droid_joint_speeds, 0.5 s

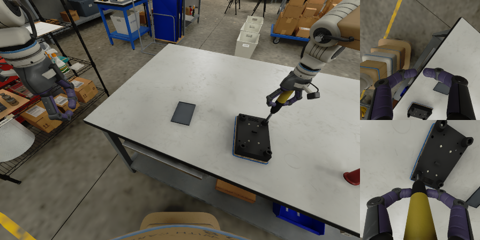R joints 111 27 -132 54 -69 34 23, 514 -381 158, 4 4 -100, -10 99 4, 22, tips 0 -21 128, 0 18 130. L joints 141 35 -124 109 -75 35 -12, 370 292 277, 1 0 -100, 98 19 1, 11, tips 0 14 130, 0 -14 131. Torso joints 462. Base. Head 0 50. Camera 101 1 567, 64 0 -77, 0 -100 0

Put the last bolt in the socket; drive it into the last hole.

[-0.01, -0.01, 0.00, -0.01, 0.01, 0.00, 0.00, 0.94, 0.000, 0.000, 0.000, 0.000, 0.000, 0.000, 0.00, 0.00, 0.00, 0.00, 0.00, 0.00, 0.00, 0.91, 0.000, 0.000, 0.000, 0.000, 0.000, 0.000, 0.000, 0.000, 0.000, 0.000, 0.00, 0.00]
